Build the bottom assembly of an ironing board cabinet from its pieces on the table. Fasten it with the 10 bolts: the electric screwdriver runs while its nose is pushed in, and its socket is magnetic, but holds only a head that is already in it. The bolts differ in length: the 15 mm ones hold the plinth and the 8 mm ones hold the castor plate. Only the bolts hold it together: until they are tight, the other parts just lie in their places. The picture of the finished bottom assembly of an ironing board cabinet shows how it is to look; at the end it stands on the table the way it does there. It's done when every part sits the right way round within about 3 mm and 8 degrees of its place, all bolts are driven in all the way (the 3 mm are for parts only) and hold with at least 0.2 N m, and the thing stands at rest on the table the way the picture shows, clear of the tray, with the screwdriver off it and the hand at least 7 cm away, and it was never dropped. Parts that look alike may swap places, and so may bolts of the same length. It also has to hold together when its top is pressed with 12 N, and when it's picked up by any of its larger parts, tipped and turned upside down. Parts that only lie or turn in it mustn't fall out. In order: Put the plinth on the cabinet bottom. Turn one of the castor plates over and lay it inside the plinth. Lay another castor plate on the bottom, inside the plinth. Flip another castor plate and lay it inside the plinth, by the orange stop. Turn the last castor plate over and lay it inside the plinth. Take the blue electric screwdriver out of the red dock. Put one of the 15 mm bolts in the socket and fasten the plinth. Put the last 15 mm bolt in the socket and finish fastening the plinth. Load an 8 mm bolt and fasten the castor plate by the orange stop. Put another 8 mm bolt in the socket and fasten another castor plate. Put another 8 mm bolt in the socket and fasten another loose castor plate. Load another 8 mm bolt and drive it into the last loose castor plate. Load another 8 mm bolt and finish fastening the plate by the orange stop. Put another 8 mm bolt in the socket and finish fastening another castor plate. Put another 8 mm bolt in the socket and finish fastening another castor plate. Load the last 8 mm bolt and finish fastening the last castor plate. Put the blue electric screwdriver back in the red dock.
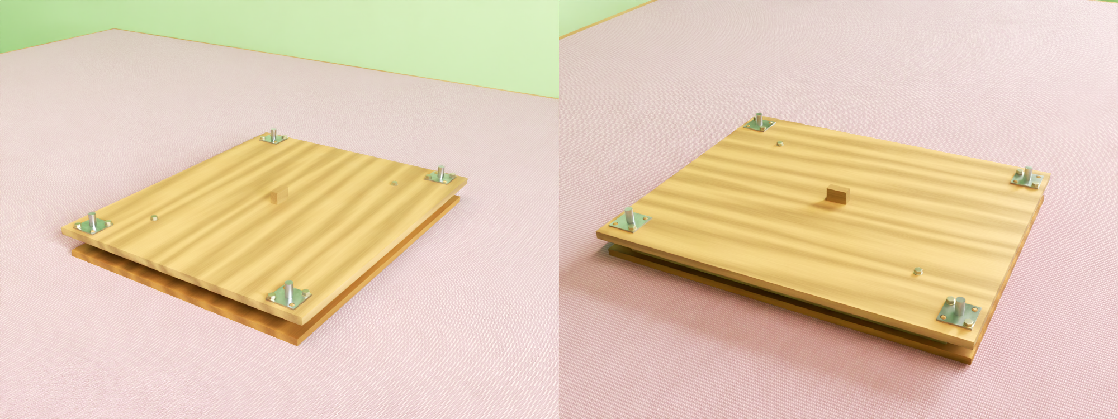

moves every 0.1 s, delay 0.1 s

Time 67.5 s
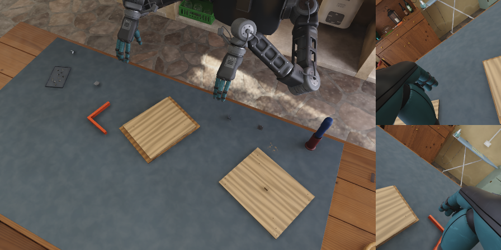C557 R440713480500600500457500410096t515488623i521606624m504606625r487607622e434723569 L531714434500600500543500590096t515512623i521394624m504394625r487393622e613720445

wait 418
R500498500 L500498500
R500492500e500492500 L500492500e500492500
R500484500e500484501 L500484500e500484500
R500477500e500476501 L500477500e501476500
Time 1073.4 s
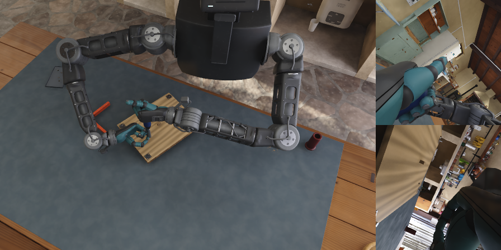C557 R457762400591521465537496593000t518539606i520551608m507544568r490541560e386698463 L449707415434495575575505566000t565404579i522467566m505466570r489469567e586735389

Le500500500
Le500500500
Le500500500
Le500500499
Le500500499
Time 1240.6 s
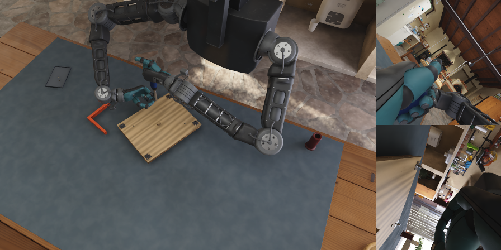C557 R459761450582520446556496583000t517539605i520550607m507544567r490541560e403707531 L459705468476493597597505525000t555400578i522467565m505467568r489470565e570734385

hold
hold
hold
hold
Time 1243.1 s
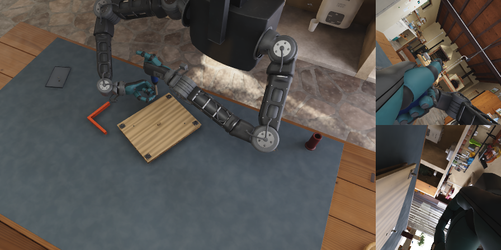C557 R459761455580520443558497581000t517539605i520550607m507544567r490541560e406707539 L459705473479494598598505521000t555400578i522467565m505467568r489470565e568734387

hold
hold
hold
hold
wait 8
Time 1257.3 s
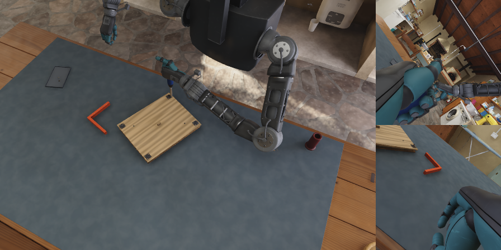C557 R398762550501600499468499405003t517534606i518560608m506544574r490540566e453641583 L475733493484494599599506516000t555400578i522467565m505467568r489470565e575741392

hold
L500501499
hold
L500501499
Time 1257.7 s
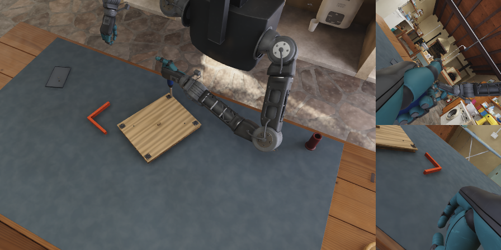C557 R398762550501600499468499405003t517534606i518560608m506544574r490540566e453641583 L475733493484494599599506516000t555400578i522467565m505467568r489470565e574741391

hold
hold
hold
hold
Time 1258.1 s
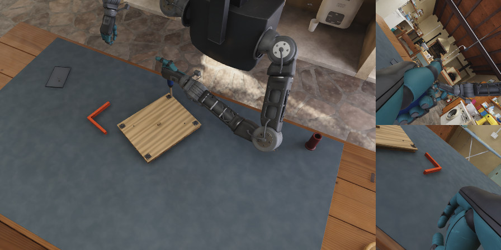C557 R398762550501600499468499405003t517534606i518560608m506544574r490540566e453641583 L475733493484494599599506516000t555400578i522467565m505467568r489470565e574740391

hold
hold
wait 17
L500501500
L500504500
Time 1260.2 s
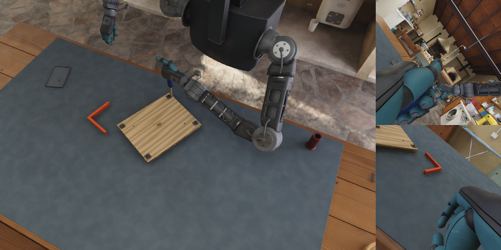C557 R398762550501600499468499405003t517534606i518560608m506544574r490540566e453641583 L475733493484494599599506516000t555400578i522467565m505467568r489470565e574740391

L500506500
L500506500
L500507500m500497494
L501506500
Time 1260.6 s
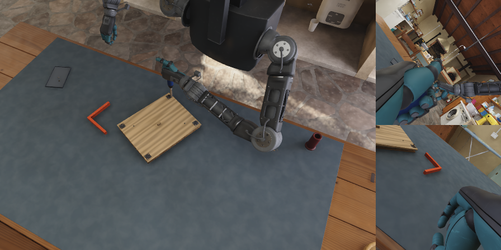C557 R398762550500600499468499405003t517534606i518560608m506544574r490540566e453641583 L475735493484494599599506516000t555400578i522467565m505467568r489470565e573739390

hold
hold
L500504500
L500505500
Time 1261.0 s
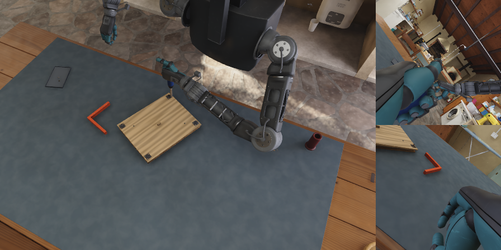C557 R398762550500600499468499405003t517534606i518560608m506544574r490540566e453641583 L475735493484495599599506516000t555400578i522467565m505467567r489470565e573739390

L500505501
hold
hold
L500504499
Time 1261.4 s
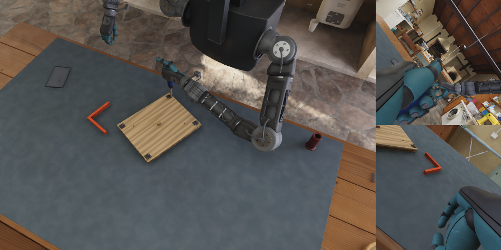C557 R398762550500600499468499405003t517534606i518560608m506544574r490540566e453641583 L475736494484495599599506516000t555400578i522467565m505467567r489470565e573740390

L500504498
L501505498
hold
hold
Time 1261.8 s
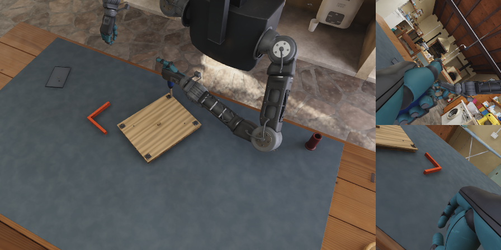C557 R398762550500600499468499405003t517534606i518560608m506544574r490540566e453641583 L475736493484495599599506516000t555400578i522467565m505467567r489470565e573739390

hold
L500504500
hold
L500504500
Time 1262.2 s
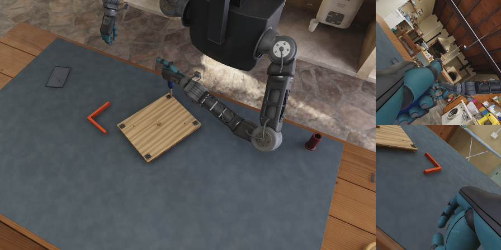C557 R398762550500600499468499405003t517534606i518560608m506544574r490540566e453641583 L475736493485495599599506516000t555400578i522467564m505467567r489470565e573739390

hold
L500505499
hold
hold
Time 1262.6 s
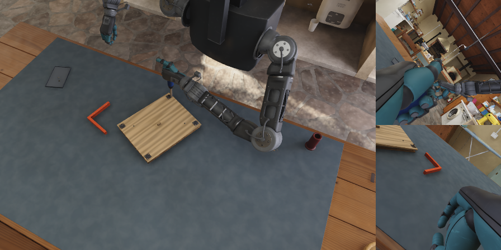C557 R398762550500600499468499405003t517534606i518560608m506544574r490540566e453641583 L475736493485495599599506516000t555400578i522467565m505468567r489470565e573739390

hold
hold
hold
hold
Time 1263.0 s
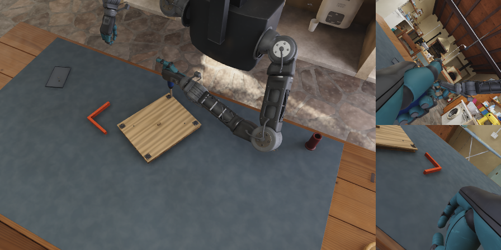C557 R398762550500600499468499405003t517534606i518560608m506544574r490540566e453641583 L475736493485495599599506516000t555400578i522467564m505468567r489470565e573739389

L500505500
hold
hold
hold
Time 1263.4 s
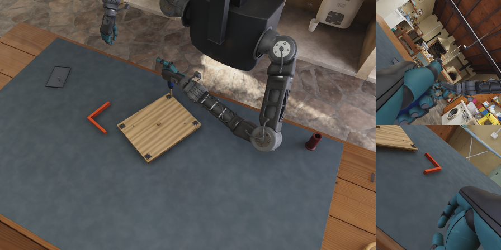C557 R398762550500600499468499405003t517534606i518560608m506544574r490540566e453641583 L475736493485495599599506516000t555400578i522467565m505468567r489470565e572739390

hold
hold
hold
hold
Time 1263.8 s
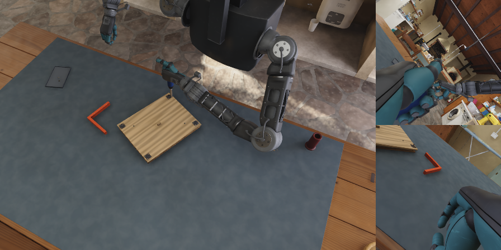C557 R398762550500600499468499405003t517534606i518560608m506544574r490540566e453641583 L475736493484495599598506516000t555400578i522467565m505467568r489470565e573739390

hold
hold
hold
hold
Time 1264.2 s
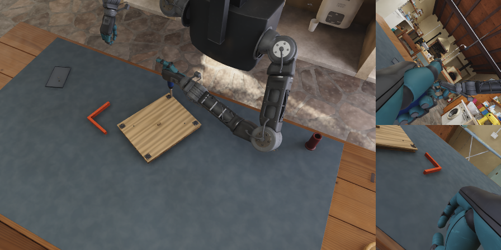C557 R398762550500600499468499405003t517534606i518560608m506544574r490540566e453641583 L475736493484495599599506516000t555400578i522467565m505467567r489470565e573739390

hold
hold
hold
hold
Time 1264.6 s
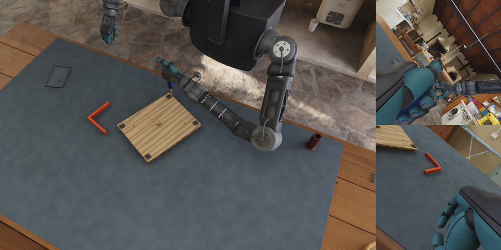C557 R398762550500600499468499405003t517534606i518560608m506544574r490540566e453641583 L475736493484495599599506516000t555400578i522467565m505468567r489470565e572739390

L500505500
hold
hold
hold
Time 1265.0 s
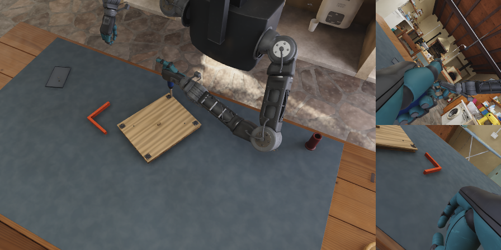C557 R398762550500600499468499405003t517534606i518560608m506544574r490540566e453641583 L475736493485495599599506516000t555400578i522467565m505468567r489470565e572739390

hold
hold
hold
hold
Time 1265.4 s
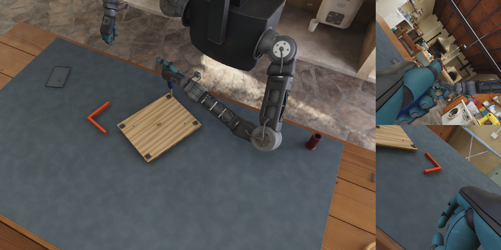C557 R398762550500600499468499405003t517534606i518560608m506544574r490540566e453641583 L475736493485495599599506516000t555400578i522467565m505468567r489470565e572739390

hold
hold
hold
hold
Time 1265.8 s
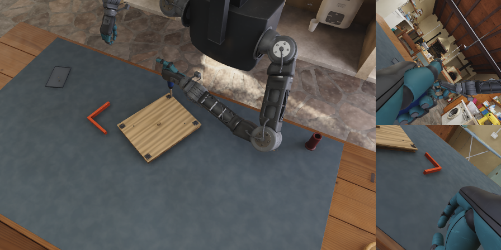C557 R398762550500600499468499405003t517534606i518560608m506544574r490540566e453641583 L475736493485495599599506516000t555400578i522467565m505468567r489470565e572739390

hold
hold
hold
hold
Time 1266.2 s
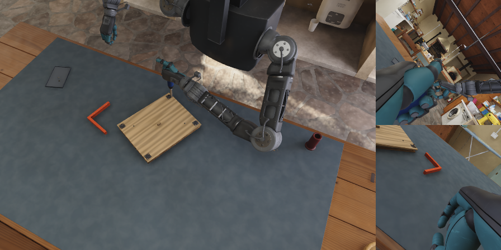C557 R398762550500600499468499405003t517534606i518560608m506544574r490540566e453641583 L475736493485495599599506516000t555400578i522467565m505468567r489470565e572739390

hold
hold
hold
hold
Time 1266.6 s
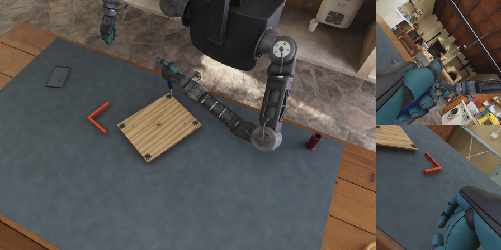C557 R398762550500600499468499405003t517534606i518560608m506544574r490540566e453641583 L475736493485495599599506516000t555400578i522467565m505468567r489470565e572739390

hold
hold
hold
hold
